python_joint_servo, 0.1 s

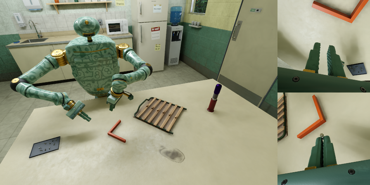R joints 80 49 -91 113 -132 33 40, 529 -73 103, 42 67 -61, 56 -72 -40, 2. L joints 87 25 -69 80 133 -116 -32, 535 82 164, -20 -30 -93, 82 -57 0, 15. Torso joints 257. Base. Camera 1193 99 692, -81 19 -55, 25 97 -3
right.servo_j([1.396, 0.856, -1.595, 1.974, -2.312, 0.571, 0.693])
right.gripper.move(0.002)
left.servo_j([1.510, 0.433, -1.211, 1.398, 2.325, -2.024, -0.554])
left.gripper.move(0.015)
torso.move(0.257)
base.move(0.000, 0.000, 0.000)

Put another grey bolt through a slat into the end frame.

right.servo_j([1.346, 0.812, -1.581, 1.993, -2.499, 0.482, 0.611])
right.gripper.move(0.005)
left.servo_j([1.529, 0.353, -1.210, 1.372, 2.319, -1.971, -0.481])
